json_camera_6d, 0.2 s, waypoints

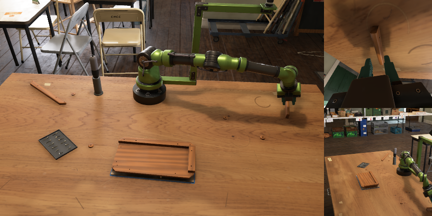R 598 -31 1308, 37 49 79, -91 2 41, 30. Camera 830, 1 -79 -61
{"arm": {"position": [0.598, -0.031, 1.308], "rotation": [-0.187, 0.872, -0.453, -0.912, 0.018, 0.411], "gripper": 0.030}}

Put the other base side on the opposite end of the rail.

{"arm": {"position": [0.599, -0.024, 1.315], "rotation": [-0.187, 0.868, -0.460, -0.912, 0.021, 0.410], "gripper": 0.030}}
